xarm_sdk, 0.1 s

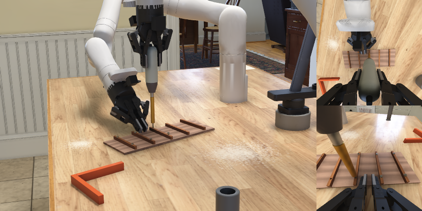R 448 -64 31, -28 77 -57, 94 34 0, 10. L 410 -56 221, 0 0 -100, -94 -35 0, 36. Camera 678 1230 450, -21 -94 -27, -97 22 -3
right.set_servo_cartesian([447.8, -64.3, 30.7, 179.8, -55.4, 110.1])
right.set_gripper_position(99)
left.set_servo_cartesian([409.6, -56.0, 220.6, -179.8, -0.1, -69.8])
left.set_gripper_position(355)

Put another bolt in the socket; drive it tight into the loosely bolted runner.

right.set_servo_cartesian([447.4, -65.1, 24.9, 180.1, -54.9, 109.8])
right.set_gripper_position(100)
left.set_servo_cartesian([409.6, -56.0, 219.6, -179.8, -0.1, -69.8])
left.set_gripper_position(257)
